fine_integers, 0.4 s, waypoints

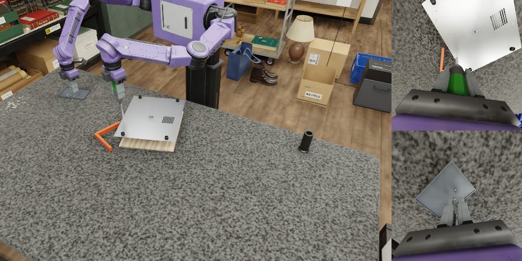R 549 -363 51, 0 0 -100, 8 100 0, 12. L 596 66 222, -2 0 -100, 18 98 0, 33. Base. Camera 1252 941 919, -62 -45 -65, -60 80 1
54914,-36330,5052,1226,31384,0,1173,59620,6601,22232,-2892,-31085,-1,3330,0,0,0

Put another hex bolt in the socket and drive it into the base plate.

54887,-36332,5072,1230,31372,14,1173,59186,6541,21175,-2885,-31074,-50,2320,-11,1,1
